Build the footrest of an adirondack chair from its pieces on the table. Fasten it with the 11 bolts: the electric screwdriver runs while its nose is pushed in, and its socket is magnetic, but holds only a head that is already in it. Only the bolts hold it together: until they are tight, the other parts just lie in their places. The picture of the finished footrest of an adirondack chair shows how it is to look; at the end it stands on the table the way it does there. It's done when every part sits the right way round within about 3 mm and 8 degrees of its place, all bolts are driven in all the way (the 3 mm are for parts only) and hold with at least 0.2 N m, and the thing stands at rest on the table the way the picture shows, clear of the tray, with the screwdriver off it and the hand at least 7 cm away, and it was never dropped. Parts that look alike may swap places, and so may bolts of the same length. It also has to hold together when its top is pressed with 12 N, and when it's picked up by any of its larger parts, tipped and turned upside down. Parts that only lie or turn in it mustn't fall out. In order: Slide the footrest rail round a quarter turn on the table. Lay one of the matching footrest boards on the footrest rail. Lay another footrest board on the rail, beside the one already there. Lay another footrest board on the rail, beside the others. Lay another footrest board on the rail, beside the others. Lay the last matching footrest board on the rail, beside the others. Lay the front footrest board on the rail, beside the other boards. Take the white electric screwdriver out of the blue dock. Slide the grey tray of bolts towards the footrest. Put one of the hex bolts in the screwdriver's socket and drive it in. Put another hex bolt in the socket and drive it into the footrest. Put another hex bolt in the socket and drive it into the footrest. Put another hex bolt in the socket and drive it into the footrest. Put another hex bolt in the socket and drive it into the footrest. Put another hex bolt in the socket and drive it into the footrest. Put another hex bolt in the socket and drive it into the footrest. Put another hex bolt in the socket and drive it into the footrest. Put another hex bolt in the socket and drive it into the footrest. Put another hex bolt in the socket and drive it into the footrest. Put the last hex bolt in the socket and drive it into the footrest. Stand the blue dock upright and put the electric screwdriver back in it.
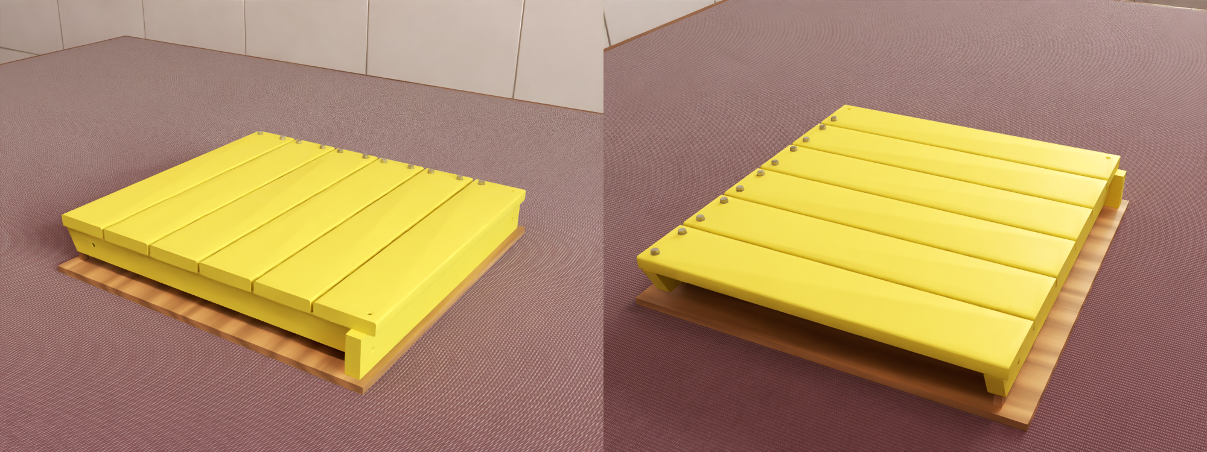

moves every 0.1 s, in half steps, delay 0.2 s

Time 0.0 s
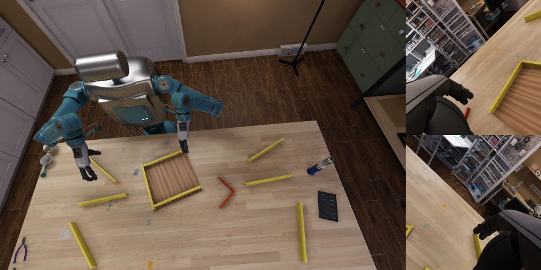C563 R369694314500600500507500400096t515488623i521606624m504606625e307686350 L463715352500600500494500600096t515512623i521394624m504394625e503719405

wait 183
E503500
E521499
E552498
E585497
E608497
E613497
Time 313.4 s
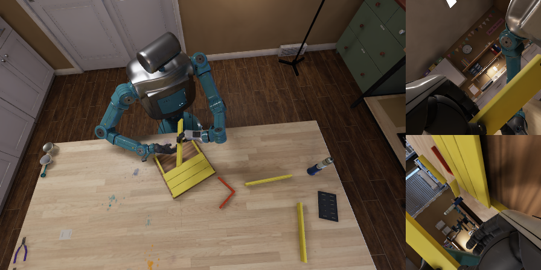C563 R441749359567426502574567498027t515526624i521568625m504568625e327756393 L455732360433574498574567498005t515463624i520443625m504443626e508741421

hold
hold
hold
hold
hold
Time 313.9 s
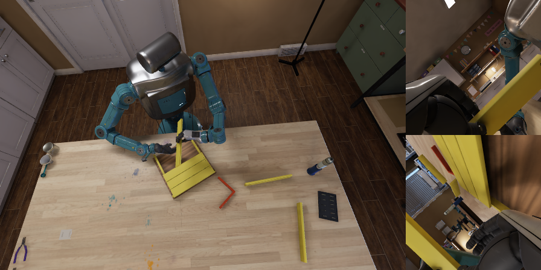C563 R441749359567426502574567498027t515526624i521568625m504568625e327756393 L455732360433574498574567497005t515463624i520443625m504443626e508741421

hold
L500498500
Lm500507496
hold
Li500511496
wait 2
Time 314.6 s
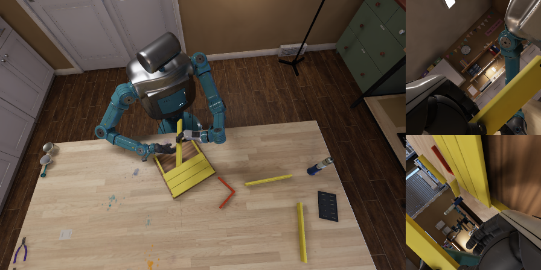C563 R441749359567426502574567498027t515526624i521568625m504568625e327756393 L455732360433574498574567498005t515463624i520443625m503443625e508741421

hold
hold
hold
hold
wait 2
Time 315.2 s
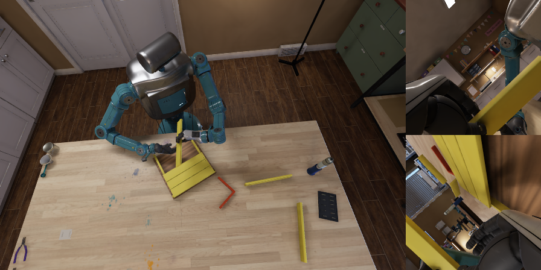C563 R441749359567426502574567498027t515526624i521568625m504568625e327756393 L455732360433574498574567497005t514463624i520443625m503443625e508741421

hold
hold
Lm501506497
hold
hold
Lm501507497
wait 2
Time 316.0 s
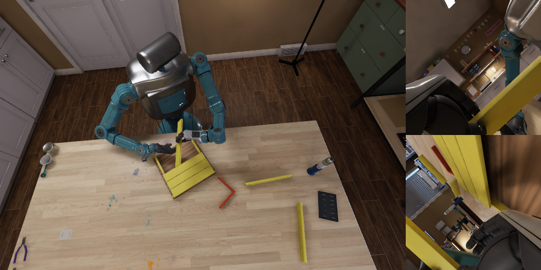C563 R441749359567426502574567498027t515526624i521568625m504568625e327756393 L455732360433574498574567497005t514463624i521443625m504443625e508741421

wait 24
Lm500507497
hold
hold
hold
hold
hold
hold
hold
hold
hold
hold
hold
hold
Lt501483494
hold
hold
hold
hold
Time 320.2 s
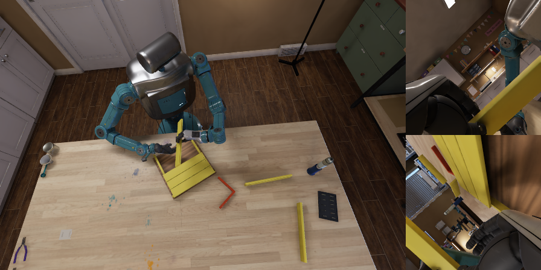C563 R441749359567426502574567498027t515526624i521568625m504568625e327756393 L455732360433574498574567497005t514463624i521443625m504443625e508741421

hold
R503498500
R507494499
R514488500500498497500
R520484501502496496500
R523480501503498494500
R523474501502498496500
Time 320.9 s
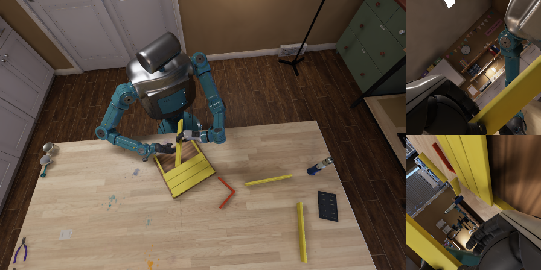C563 R444746359566425502575566499027t515526624i521568625m504568625e329757391 L455732360433574498574567497005t514463624i521443625m504443625e508741421

R524472502500498497500
R521474502
R516480502
R510486502
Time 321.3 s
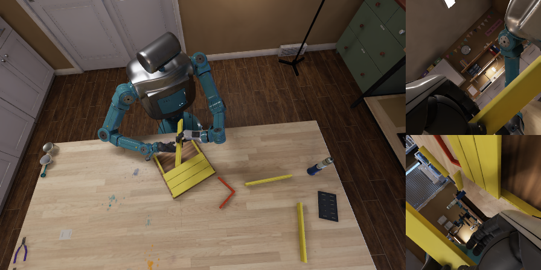C563 R449741359564423503577564500027t515526624i521568625m504568625e332758388 L455732360433574498574567497005t514463624i521443625m504443625e508741421

R506492500
hold
hold
Rt500502500i500498500m500497500
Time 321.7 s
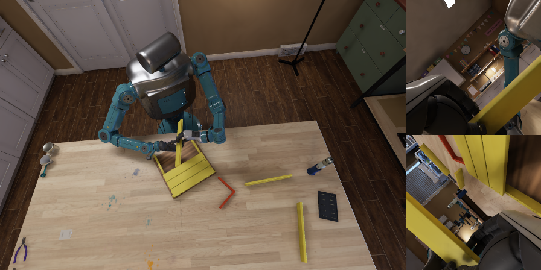C563 R450739360564423503577564500027t515526624i521568625m504568625e333758387 L455732360433574498574567497005t514463624i521443625m504443625e508741421

Rt500505500i500495500m500495500
Rm500495500
Rt500504500i500495500m500495500
Rt500503500i500495500m500495500
Rt500503500i500495500m500495500
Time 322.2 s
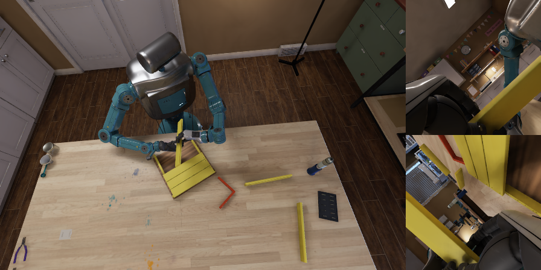C563 R450739360564423502577564500017t515531624i521563625m504563625e333758387 L455732360433574498574567497005t514463624i521443625m504443625e508741421

Rt500503500i500495500m500495500
Rt500503500i500495500m500495500
Rt500504500i500495500m500494500
Rt500499500i500497500m500499499 Li500511495
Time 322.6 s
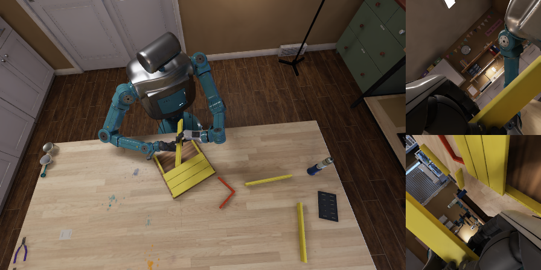C563 R450739360564423502577564500009t515533624i521557626m504557626e333758387 L455732360433574498574567497005t514463624i521443625m504443625e508741421

Rt501507498i500496498m500498498
Rt501514495i499492496m500496497 Lt502482494
Rt502519493i499490495m501494497 Li499510496
hold
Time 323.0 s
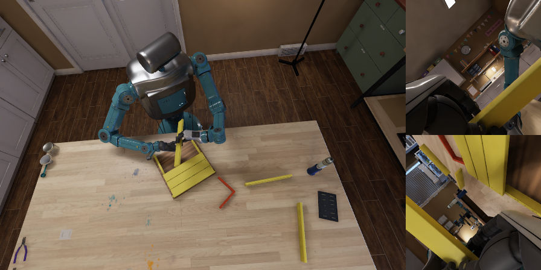C563 R450739360564423503577564500007t515534624i521555625m504556625e333758387 L455732360433574498574567497005t514464625i521443625m504443625e508741421

Rm501493497
Rt502517494i499489496m500493497
hold
hold
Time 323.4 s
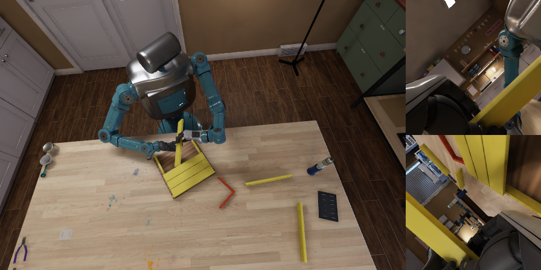C563 R450739360564423503577564500005t515535624i521555625m505556625e333758387 L455732360433574498574567497005t515464625i521443625m504443625e508741421

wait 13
Lt502481493
hold
hold
hold
hold
hold
hold
L500500500t501490497i500506498m500503499
Lt500499500i500501500m500501500
Lt500501500i500499500m500499500
Lt500501500i500498500m500498500
Lt500501500i500498500m500498500
Lt500502500i500497500m500497500
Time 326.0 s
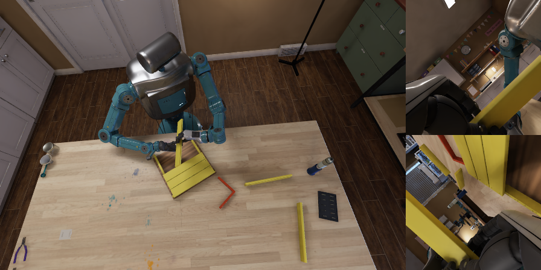C563 R450739360564423502577564500005t515535624i521555625m504556625e333758387 L455732360433574498574567497009t515466625i521441625m504442626e508741421

Lt500509499i500492500m500493500
Lt500513499i500487500m500488500
hold
Lt500505500i500495500
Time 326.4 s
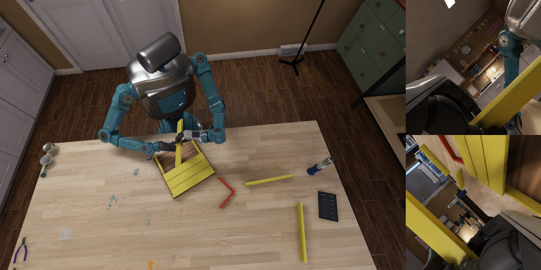C563 R450739360564423502577564500005t515535624i520555625m504556625e333758387 L455732360433574498574567497020t515471625i521436625m504436626e508741421

hold
hold
L503498500
L508494500
Rt501517494 L516486502
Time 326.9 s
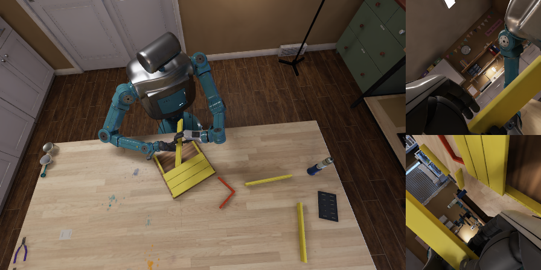C563 R450739360564423502577564500005t515535624i520555625m504556625e333758387 L455732360433574498574567497035t515479625i521428625m504428626e508741421

L521478502e520480501
L532474502500498500500e534474504
L545476504501494499500
R501500499501502501500 L556484510504490496500
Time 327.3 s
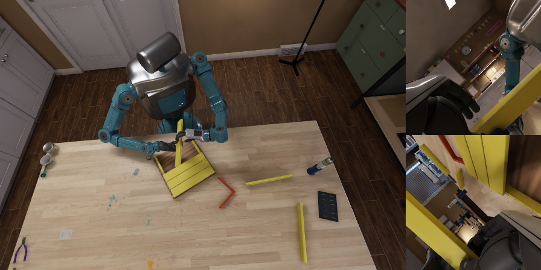C563 R450739360564423503577564500005t515535624i520555625m504556625e333757387 L460728361433574498574567498035t515479625i521428625m504428626e512737421

R500500497503502503500 L566494517507486493500e549502531
R495500494504506507500 L574510526509480492500
R492500488505510511500 L580526532510474490500
R489502483509514516500m500494498 L582536538512472489500
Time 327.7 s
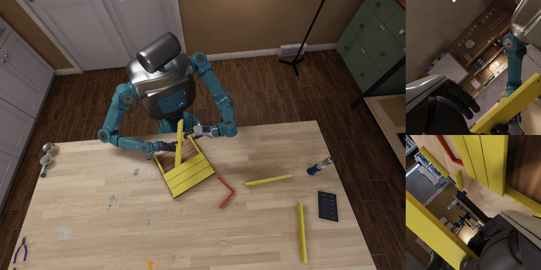C563 R450739359566425500575566499005t515535624i520555625m504556625e332756386 L473727364437577494577564509035t515479625i521428625m504428626e522738427

R488502478514516520500 L584538539513470488500
R487502474513520523500 L585540541513470488500
R487502474513520526500 L587540539513470488500
R487504471516522526500m501494497 L585540538513470488500
